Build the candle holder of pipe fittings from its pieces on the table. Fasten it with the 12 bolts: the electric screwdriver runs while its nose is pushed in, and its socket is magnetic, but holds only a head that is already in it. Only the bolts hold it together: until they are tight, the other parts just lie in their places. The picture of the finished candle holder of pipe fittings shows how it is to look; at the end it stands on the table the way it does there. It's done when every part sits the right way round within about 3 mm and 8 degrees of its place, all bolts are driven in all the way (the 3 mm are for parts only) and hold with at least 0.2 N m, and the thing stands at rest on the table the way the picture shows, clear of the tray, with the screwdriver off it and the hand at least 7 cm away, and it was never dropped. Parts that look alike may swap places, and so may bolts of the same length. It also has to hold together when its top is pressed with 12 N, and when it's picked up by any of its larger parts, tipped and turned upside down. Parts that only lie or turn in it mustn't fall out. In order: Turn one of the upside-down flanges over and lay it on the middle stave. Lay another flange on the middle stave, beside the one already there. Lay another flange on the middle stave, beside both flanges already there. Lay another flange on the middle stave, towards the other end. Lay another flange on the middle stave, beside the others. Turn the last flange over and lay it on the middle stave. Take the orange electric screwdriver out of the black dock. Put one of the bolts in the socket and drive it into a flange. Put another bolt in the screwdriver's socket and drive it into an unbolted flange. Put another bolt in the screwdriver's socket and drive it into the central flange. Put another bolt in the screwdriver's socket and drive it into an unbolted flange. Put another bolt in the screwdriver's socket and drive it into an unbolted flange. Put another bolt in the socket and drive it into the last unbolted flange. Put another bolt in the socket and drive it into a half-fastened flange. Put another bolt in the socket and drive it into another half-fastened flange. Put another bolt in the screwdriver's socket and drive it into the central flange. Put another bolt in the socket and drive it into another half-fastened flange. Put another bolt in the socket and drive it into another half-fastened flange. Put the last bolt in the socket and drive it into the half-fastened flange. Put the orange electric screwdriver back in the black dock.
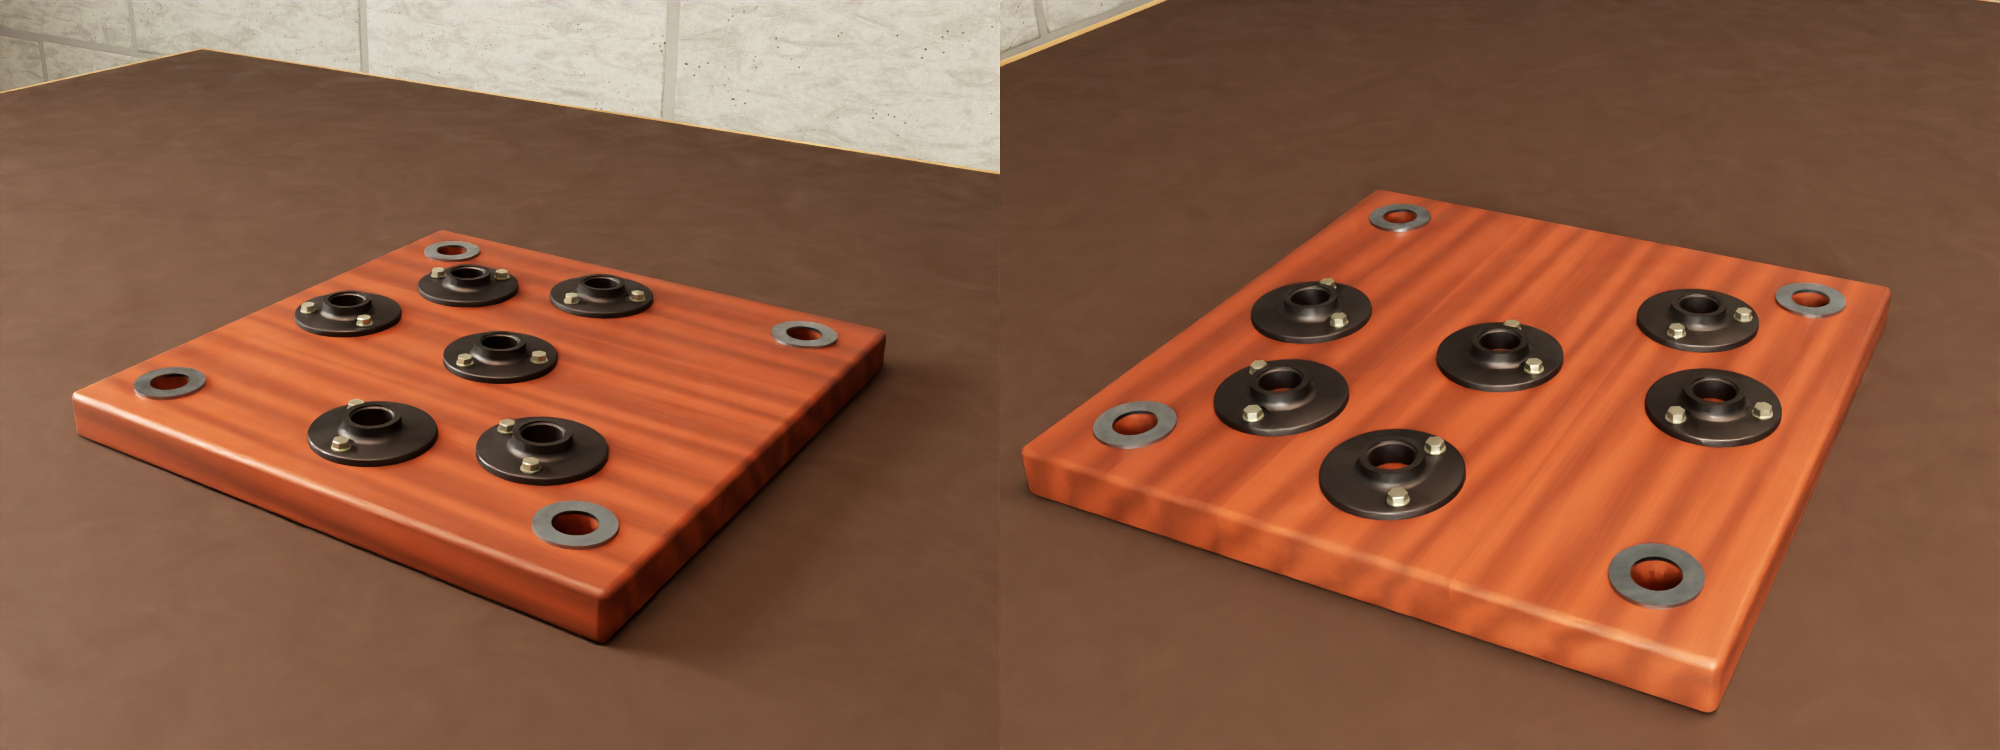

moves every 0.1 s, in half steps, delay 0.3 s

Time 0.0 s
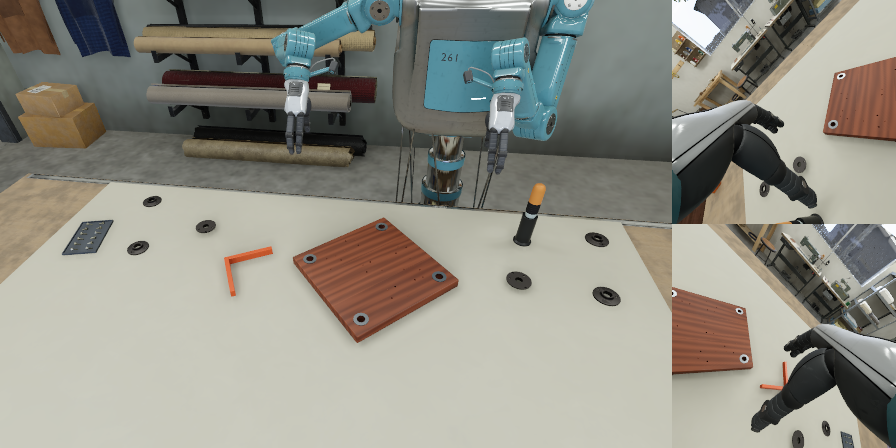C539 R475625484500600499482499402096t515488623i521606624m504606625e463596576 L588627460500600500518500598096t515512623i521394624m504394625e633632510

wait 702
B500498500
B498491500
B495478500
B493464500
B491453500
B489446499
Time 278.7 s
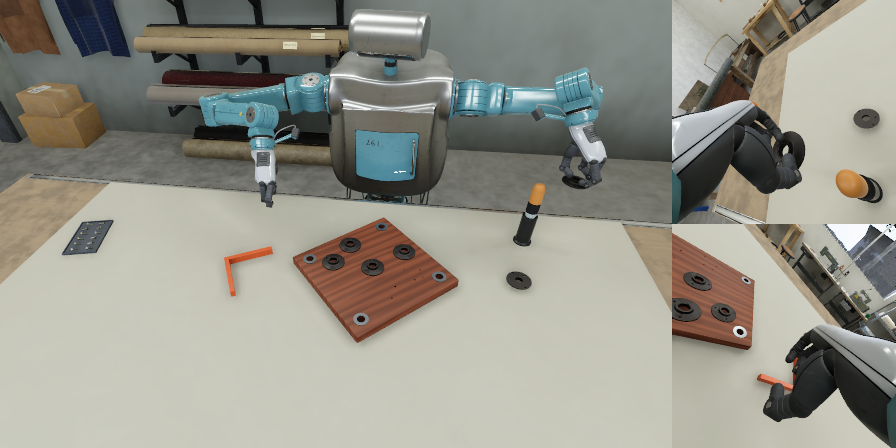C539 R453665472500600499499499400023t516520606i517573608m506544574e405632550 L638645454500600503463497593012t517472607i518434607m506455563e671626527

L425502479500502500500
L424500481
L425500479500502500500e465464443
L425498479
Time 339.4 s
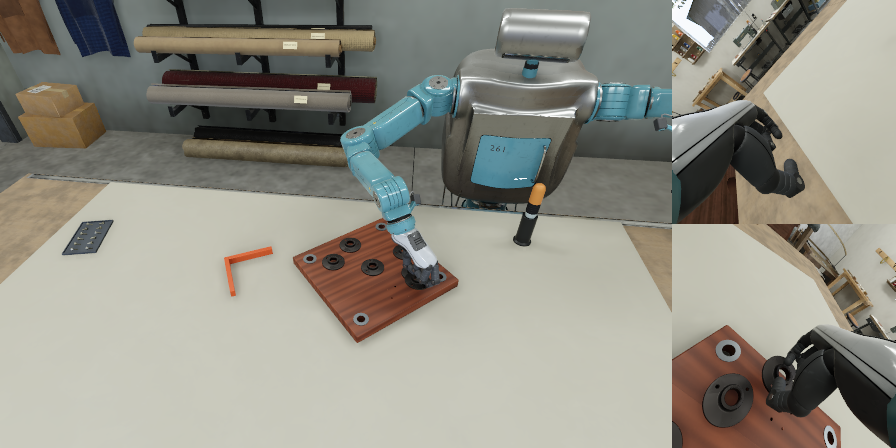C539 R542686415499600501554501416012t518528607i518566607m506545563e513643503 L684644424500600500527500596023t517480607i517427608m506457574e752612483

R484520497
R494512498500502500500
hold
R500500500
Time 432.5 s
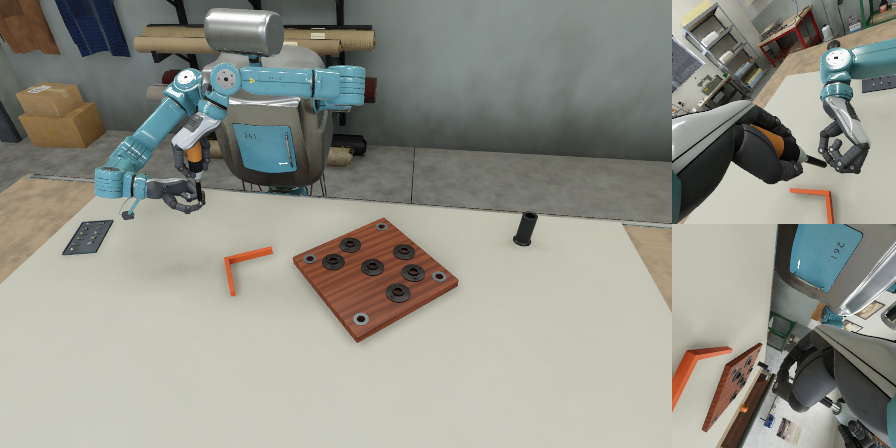C539 R408660459580537452552499586000t518542606i519552607m507544564e339656525 L413629456490599504567504574022t515478625i525440626m507442626e504595491

hold
hold
Lt502488498
hold
Lt502488497m499504498
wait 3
Lm500503499
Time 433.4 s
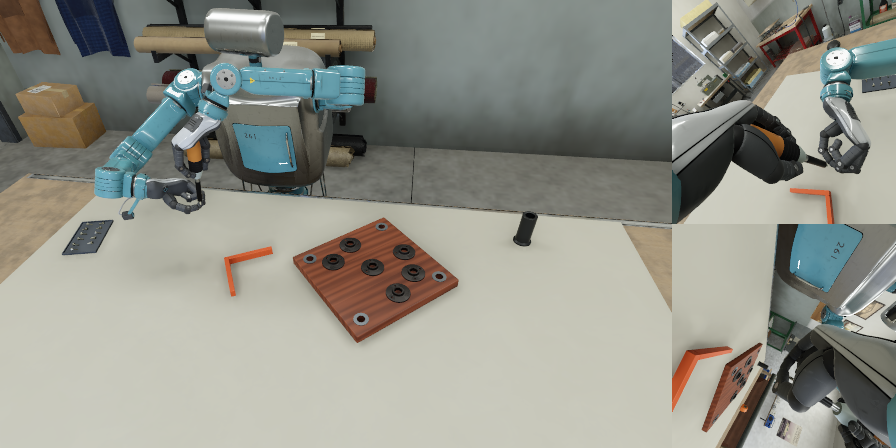C539 R408660459580537452552499586000t518542606i519552607m507544564e339656525 L413629456490599504567504574022t515478625i525440626m506442626e504595491

hold
hold
hold
hold
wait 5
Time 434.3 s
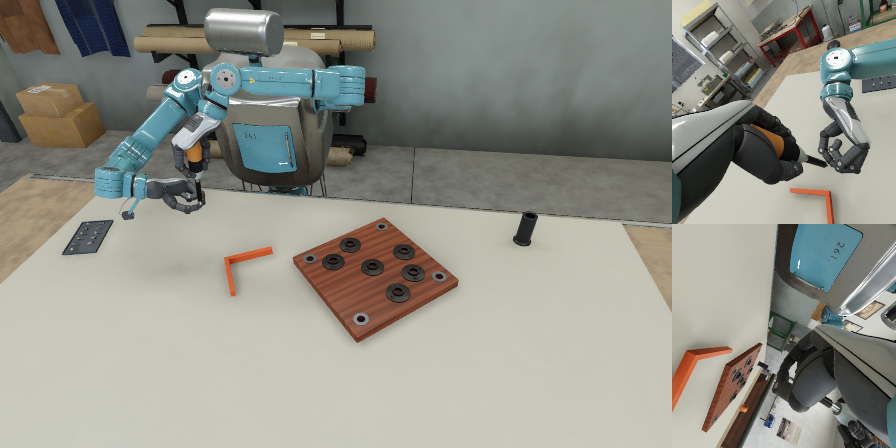C539 R408660459580537452552499586000t518542606i519552607m507544564e339656525 L413629456490599504567504574022t515478624i525440626m506442626e504595491

Lt501488498
hold
hold
hold
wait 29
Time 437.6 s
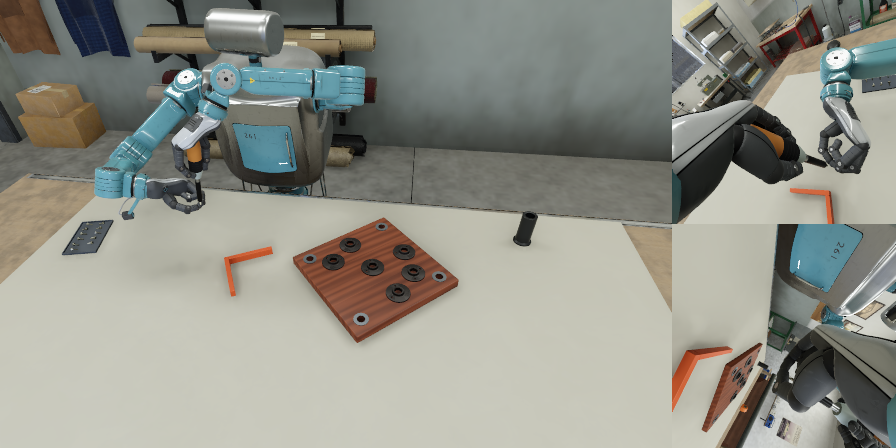C539 R408660459580537452552499586000t518542606i519552607m507544564e339656525 L413629456490599504567504574022t515478624i525440626m506442626e504595491

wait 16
R497500501 L502498501
R493502502504504499500 L506500500
R480506502511510499500 L518506497498498499500
R459510504521518500500 L537512495499496497500
R437514506529526501500m500500501 L557520493499496496500
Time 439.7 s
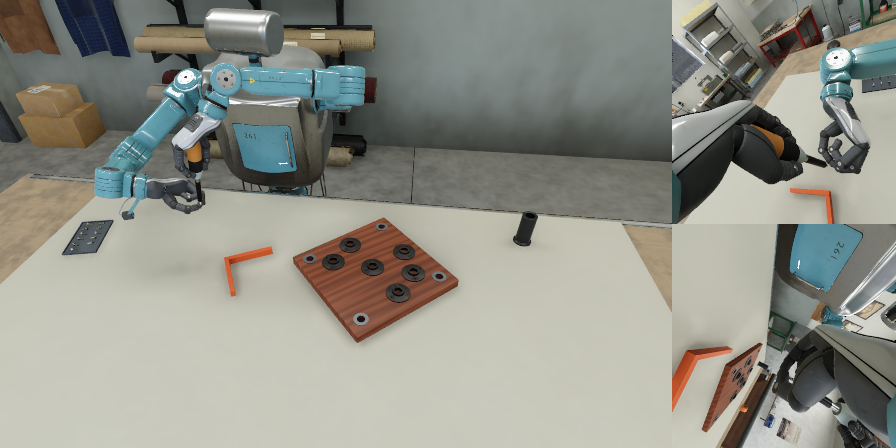C539 R408660459580537452552499586000t518542606i519552607m507544564e339656525 L413629456490599504567504574022t515478624i525440626m506442626e504595491

R417516510540536500500t500497500i500503500m500500504 L576528492499496496500
R407518511546542500500t500492501i499508501e438496558 L587534489498494493500e571514514
R402516511548542500500t500489501i499511501m500499508 L592536487498492493500
R400514511548544500500t500491501 L592534487498492493500
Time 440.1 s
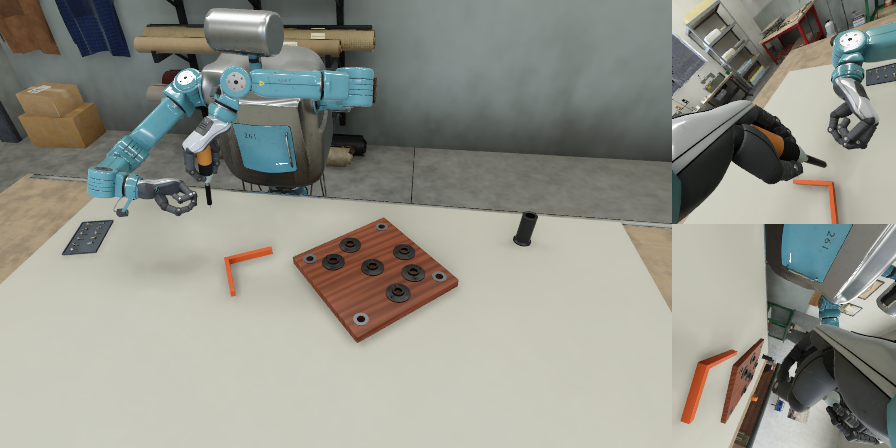C539 R399663460573544448562488577000t518542606i519552607m507544564e333658530 L421632455492600503565503576022t515478624i525440626m506442626e510597492

R399514508549544498500m500500506 L595536486498492493500e568520525
R399514508549544498500t500498500 L597534486498494493500
R398516510548544500500 L597534486498494493500
R396518510550544501500 L595536486498492493500
